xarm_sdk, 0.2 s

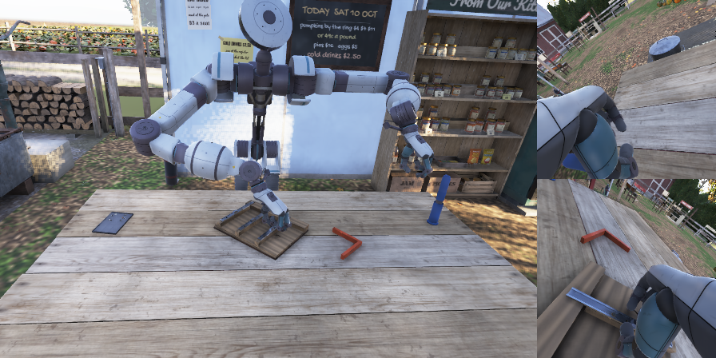R 619 33 35, -1 0 -100, 71 71 0, 12, tips 24 35 133, 26 81 135, 8 54 92. L 569 584 254, 0 0 -100, -87 -50 0, 13, tips 24 -35 134, 26 -82 136, 8 -55 93. Base. Camera 1658 -118 750, -90 10 -43, 9 100 5
right.set_servo_cartesian([618.9, 33.3, 34.8, -180.0, -0.4, 135.1])
right.set_gripper_position(83)
right.move_thumb(23.8, 35.4, 133.4)
right.move_index(26.0, 80.9, 135.0)
right.move_middle(8.2, 53.9, 92.3)
left.set_servo_cartesian([568.8, 584.1, 254.0, -179.7, 0.2, -59.9])
left.set_gripper_position(92)
left.move_thumb(24.2, -34.8, 133.5)
left.move_index(25.8, -81.6, 135.5)
left.move_middle(8.3, -54.7, 92.9)
base.move(0.0, 0.0, 0.0)

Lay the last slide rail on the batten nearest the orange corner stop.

right.set_servo_cartesian([622.3, 30.4, 45.8, -179.9, -0.4, 135.0])
right.move_thumb(23.9, 36.5, 133.4)
right.move_index(26.0, 79.4, 135.0)
right.move_middle(8.3, 54.1, 92.7)
left.set_servo_cartesian([568.6, 584.4, 254.1, -179.7, 0.1, -59.9])
left.set_gripper_position(94)
left.move_thumb(24.2, -34.3, 133.9)
left.move_index(25.8, -81.5, 135.5)
left.move_middle(8.3, -54.7, 93.0)
base.move(0.2, 0.0, 0.0)
